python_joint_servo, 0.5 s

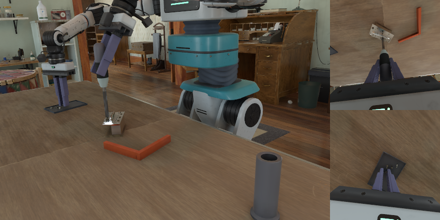R joints 83 46 -101 79 -91 73 4, 529 -307 23, 0 1 -100, 50 -87 0, 13. L joints 88 28 -84 112 60 -91 81, 518 75 198, 51 0 -86, 0 100 0, 34. Torso joints 337. Base. Camera 829 835 323, -55 -78 -30, -81 59 -5
right.servo_j([1.452, 0.801, -1.771, 1.372, -1.594, 1.271, 0.064])
right.gripper.move(0.013)
left.servo_j([1.533, 0.493, -1.463, 1.946, 1.047, -1.590, 1.421])
left.gripper.move(0.034)
torso.move(0.337)
base.move(0.000, 0.000, 0.000)

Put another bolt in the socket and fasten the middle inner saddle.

right.servo_j([1.438, 0.806, -1.780, 1.386, -1.611, 1.257, 0.079])
right.gripper.move(0.028)
left.servo_j([1.515, 0.491, -1.474, 1.946, 1.031, -1.581, 1.427])
left.gripper.move(0.000)
